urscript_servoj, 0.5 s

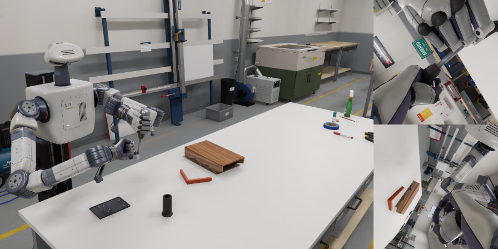R joints 43 32 -31 96 113 -67 -137, 563 -35 234, 59 77 -24, -80 61 -1, 0, tips 18 41 106, 19 54 107, 7 44 65, -10 42 58, -22 41 53. L joints 75 11 -67 107 4 -102 -19, 612 22 344, 72 65 -24, -64 75 14, 0, tips 35 -64 103, 20 -38 67, 5 -37 67, -9 -31 65, -21 -29 64. Torso joints 632. Base. Camera 1391 -1005 815, -50 80 -33, 85 53 3
servoj([0.7422, 0.5548, -0.5474, 1.6827, 1.9706, -1.1643, -2.3828]) # right
rq_move(255) # right
set_thumb([0.018, 0.041, 0.106]) # right
set_index([0.019, 0.054, 0.107]) # right
set_middle([0.007, 0.044, 0.065]) # right
set_ring([-0.010, 0.042, 0.058]) # right
set_little([-0.022, 0.041, 0.053]) # right
servoj([1.3176, 0.1857, -1.1655, 1.8736, 0.0678, -1.7744, -0.3341]) # left
rq_move(255) # left
set_thumb([0.035, -0.064, 0.103]) # left
set_index([0.020, -0.038, 0.067]) # left
set_middle([0.005, -0.037, 0.067]) # left
set_ring([-0.009, -0.031, 0.065]) # left
set_little([-0.021, -0.029, 0.064]) # left
set_torso([0.632])
set_base([0.000, 0.000, 0.0000])

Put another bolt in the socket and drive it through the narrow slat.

servoj([0.7420, 0.5554, -0.5467, 1.6833, 1.9714, -1.1647, -2.3833]) # right
set_thumb([0.018, 0.043, 0.104]) # right
set_index([0.020, 0.051, 0.106]) # right
set_little([-0.021, 0.041, 0.052]) # right
servoj([1.3418, 0.1162, -1.1766, 1.8014, 0.0395, -1.9084, -0.3112]) # left
set_thumb([0.034, -0.066, 0.102]) # left
set_index([0.021, -0.045, 0.058]) # left
set_middle([0.005, -0.044, 0.060]) # left
set_ring([-0.011, -0.041, 0.054]) # left
set_little([-0.023, -0.040, 0.047]) # left
set_base([0.000, 0.000, 0.0001])
